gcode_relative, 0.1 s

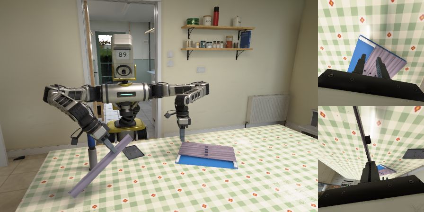R 565 -106 176, 3 57 -82, -93 -28 -22, 3. L 403 265 116, 8 -1 -100, -97 25 -7, 31. Base. Camera 1322 -116 554, -93 25 -25, 26 96 0

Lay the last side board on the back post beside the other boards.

T1 G91 G1 X-3.2 Y22.0 Z2.3 A0.7 B5.3 C-4.5 S0.0
T2 G91 G1 X2.2 Y-6.6 Z6.0 A0.2 B-4.9 C-4.8 S30.5
